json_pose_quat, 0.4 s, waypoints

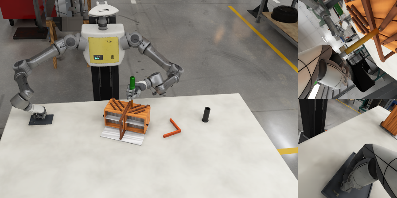R 493 -457 5, -19 -12 -98, -19 98 -8, 0, tips 19 44 122, 20 57 123, 7 47 75, -11 45 66. L 696 133 277, 89 -44 -11, 45 89 9, 0, tips 23 -65 115, 22 -42 71, 6 -40 72, -11 -38 64. Base. Camera 2077 -5 1333, -78 15 -60, 15 99 5
{"right": {"position": [0.493, -0.457, 0.005], "rotation": [0.099, 0.094, -0.989, 0.050], "gripper": 0.000, "thumb": [0.019, 0.044, 0.122], "index": [0.020, 0.057, 0.123], "middle": [0.007, 0.047, 0.075], "ring": [-0.011, 0.045, 0.066]}, "left": {"position": [0.696, 0.133, 0.277], "rotation": [0.657, 0.202, 0.716, -0.122], "gripper": 0.000, "thumb": [0.023, -0.065, 0.115], "index": [0.022, -0.042, 0.071], "middle": [0.006, -0.040, 0.072], "ring": [-0.011, -0.038, 0.064]}, "base": [0.000, 0.000, 0.000]}

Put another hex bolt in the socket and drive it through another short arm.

{"right": {"position": [0.493, -0.457, 0.004], "thumb": [0.018, 0.046, 0.121], "index": [0.020, 0.056, 0.123], "ring": [-0.011, 0.045, 0.065]}, "left": {"position": [0.697, 0.133, 0.275], "rotation": [0.657, 0.203, 0.716, -0.122], "thumb": [0.025, -0.071, 0.110], "index": [0.022, -0.050, 0.061], "middle": [0.007, -0.050, 0.064], "ring": [-0.011, -0.047, 0.057]}}
